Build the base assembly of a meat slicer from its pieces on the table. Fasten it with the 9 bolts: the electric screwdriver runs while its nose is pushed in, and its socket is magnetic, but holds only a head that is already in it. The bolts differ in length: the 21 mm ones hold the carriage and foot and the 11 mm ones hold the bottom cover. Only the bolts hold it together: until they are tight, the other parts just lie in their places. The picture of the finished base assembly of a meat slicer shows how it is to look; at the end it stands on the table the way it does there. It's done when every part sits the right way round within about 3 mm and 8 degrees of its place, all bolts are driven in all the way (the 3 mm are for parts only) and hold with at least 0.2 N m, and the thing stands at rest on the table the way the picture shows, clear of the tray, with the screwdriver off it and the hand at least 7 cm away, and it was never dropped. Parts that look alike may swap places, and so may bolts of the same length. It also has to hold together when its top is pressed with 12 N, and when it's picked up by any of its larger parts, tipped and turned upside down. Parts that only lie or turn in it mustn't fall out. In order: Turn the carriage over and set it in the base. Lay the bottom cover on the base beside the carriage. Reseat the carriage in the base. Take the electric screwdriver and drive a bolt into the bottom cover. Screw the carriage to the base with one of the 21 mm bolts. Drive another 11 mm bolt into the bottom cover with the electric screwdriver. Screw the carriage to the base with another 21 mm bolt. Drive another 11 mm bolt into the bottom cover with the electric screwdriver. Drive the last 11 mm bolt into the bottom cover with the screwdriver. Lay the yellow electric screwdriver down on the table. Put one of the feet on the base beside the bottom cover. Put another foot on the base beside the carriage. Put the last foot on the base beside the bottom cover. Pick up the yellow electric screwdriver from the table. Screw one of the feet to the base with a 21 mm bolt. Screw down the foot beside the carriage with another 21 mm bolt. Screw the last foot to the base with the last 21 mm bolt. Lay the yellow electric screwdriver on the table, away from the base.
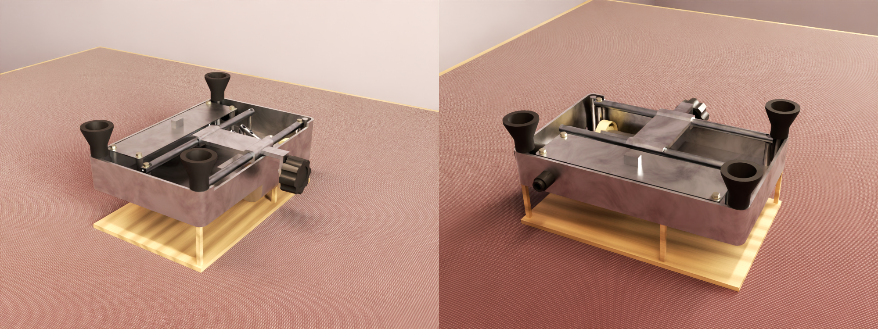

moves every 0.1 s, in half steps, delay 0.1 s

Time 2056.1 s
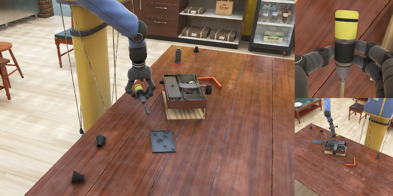C529 R492665556505596527596488526031t500474676i515527678m485527678e409510510

R496472462534488490500
R498474458534490488500
R502476450534492486500
R507478438532496484500
R517482426528504482500
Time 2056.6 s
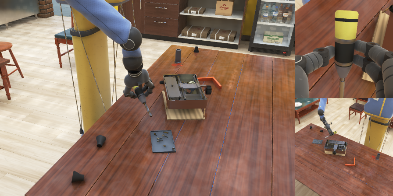C529 R491658546510582556590469530031t500474676i515527678m485527678e404508511

R527486414522512480500e524508496
R533494412512518480500
R539506420502522478500
R539518428494526480500
R539522432488526482500
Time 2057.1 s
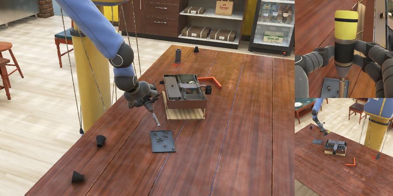C529 R500657524531569566585449514031t500473677i515527678m485527678e407510511

R536524442484524486500
R528524458486520488500
R516526476490514492500
R506528490
R502522500
